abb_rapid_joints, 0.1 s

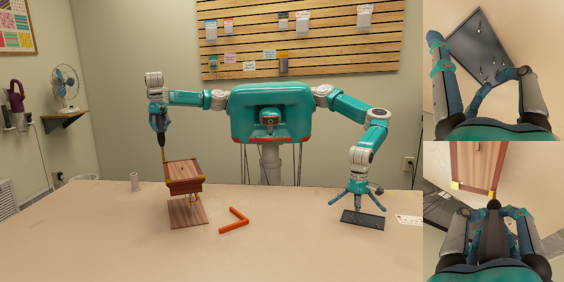R joints 68 84 -42 89 -82 111 -56, 438 -475 356, -2 0 -100, -18 -98 0, 25, tips 0 -19 122, 19 0 122, 0 19 123, -18 0 122. L joints 61 49 -68 71 -101 76 23, 540 320 48, 0 0 -100, 98 -18 0, 12, tips 0 12 111, 92 0 112, 0 -13 111, -96 0 109. Torso joints 450. Base. Camera 1654 -11 643, -95 -19 -27, -17 98 -7
T_ROB_R: MoveAbsJ [68.1,84.3,-42.3,89.2,-82.0,110.8,-56.4], vmax, fine, tool0;
T_ROB_R: g_MoveTo 24.8;
T_ROB_R: Set_thumb [0.0,-19.3,122.3];
T_ROB_R: Set_index [19.3,0.0,122.3];
T_ROB_R: Set_middle [0.0,18.9,123.1];
T_ROB_R: Set_ring [-17.9,0.0,122.3];
T_ROB_L: MoveAbsJ [61.4,48.9,-68.3,71.1,-100.6,76.3,23.0], vmax, fine, tool0;
T_ROB_L: g_MoveTo 11.9;
T_ROB_L: Set_thumb [0.0,12.5,111.3];
T_ROB_L: Set_index [92.1,0.0,112.1];
T_ROB_L: Set_middle [0.0,-12.8,111.0];
T_ROB_L: Set_ring [-96.0,0.0,108.8];
Set_torso [449.7];
Set_base [0.0,0.0,0.0];

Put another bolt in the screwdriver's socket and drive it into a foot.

T_ROB_R: MoveAbsJ [67.8,84.3,-42.4,89.2,-81.9,110.4,-56.5], vmax, fine, tool0;
T_ROB_R: g_MoveTo 10.1;
T_ROB_R: Set_thumb [1.0,4.7,108.3];
T_ROB_R: Set_index [-14.2,-3.0,99.3];
T_ROB_R: Set_middle [5.0,-15.1,98.6];
T_ROB_R: Set_ring [11.1,-3.0,103.3];
T_ROB_L: MoveAbsJ [61.4,48.9,-68.3,71.0,-100.6,76.3,23.1], vmax, fine, tool0;
T_ROB_L: g_MoveTo 12.0;
T_ROB_L: Set_thumb [0.0,12.3,111.3];
T_ROB_L: Set_index [96.1,0.0,108.2];
T_ROB_L: Set_middle [0.0,-12.3,111.0];
T_ROB_L: Set_ring [-95.8,0.0,108.3];
